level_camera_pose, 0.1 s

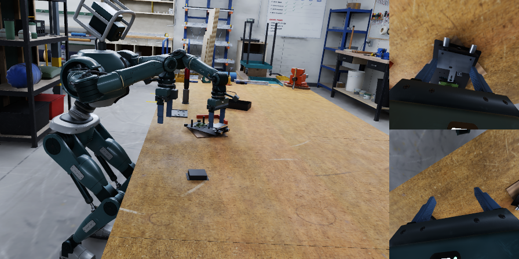R -93 369 1322, 0 100 0, 24 0 97, 92. L 131 455 1581, 0 100 0, -61 0 -79, 77. Base. Camera 511, 2 30 95, 100 -6 0
R477592581500600500524500597092 L533614645500600500439500421077 B500500500

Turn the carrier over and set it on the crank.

L532615645500600499438499422070
